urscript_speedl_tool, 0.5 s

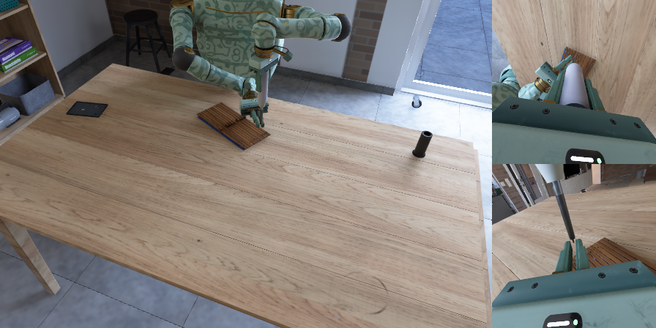R 60 885 1183, 24 21 -95, -97 0 -25, 9. L 64 705 1169, -1 100 0, -61 0 -79, 36. Base. Camera 948, 0 68 73, 100 -1 0

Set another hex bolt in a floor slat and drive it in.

speedl(in_tool([-0.031, 0.025, -0.046, 0.00, -0.45, 0.01]), a=5) # right
rq_move(234) # right
speedl(in_tool([0.000, 0.000, 0.003, 0.00, 0.00, 0.00]), a=5) # left
rq_move(195) # left
set_base([0.000, 0.000, 0.000])
